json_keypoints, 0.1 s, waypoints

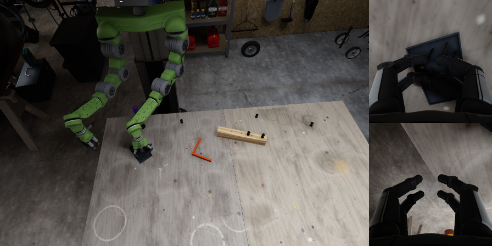R 559 -372 136, 0 0 -100, 50 87 -1, 28, tips 18 -22 147, 18 22 147, -18 22 147, -18 -22 147. L 571 -74 5, 15 6 -99, 29 -96 -1, 10, tips 18 14 130, 18 -13 130, -18 -14 131, -18 14 130. Base. Camera 1278 241 1286, -59 -3 -81, 4 100 -7
{"right": {"points": [559.9, -371.1, 256.4, 547.5, -392.6, 136.5, 571.5, -350.6, 136.2], "thumb": [18.4, -22.4, 146.8], "index": [18.4, 21.9, 146.5], "middle": [-18.4, 21.9, 146.5], "ring": [-18.4, -21.9, 146.5]}, "left": {"points": [552.2, -81.0, 123.0, 574.9, -89.0, 4.5, 566.2, -59.8, 4.8], "thumb": [18.4, 13.6, 130.3], "index": [18.4, -12.9, 130.4], "middle": [-18.4, -13.9, 130.7], "ring": [-18.4, 13.5, 130.3]}, "base": [0.0, 0.0, 0.000]}

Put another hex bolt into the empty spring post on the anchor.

{"right": {"points": [559.6, -370.4, 256.6, 547.6, -391.9, 136.7, 571.5, -349.9, 136.5], "thumb": [18.4, -22.0, 146.5], "index": [18.4, 22.2, 146.6], "middle": [-18.4, 22.2, 146.6], "ring": [-18.4, -22.2, 146.6]}, "left": {"points": [553.4, -80.7, 122.6, 574.7, -84.3, 4.1, 568.4, -64.3, 4.2], "thumb": [18.4, 8.7, 130.3], "index": [18.4, -7.9, 130.4], "middle": [-18.4, -8.7, 130.6], "ring": [-18.4, 8.6, 130.3]}, "base": [0.0, 1.0, 0.001]}
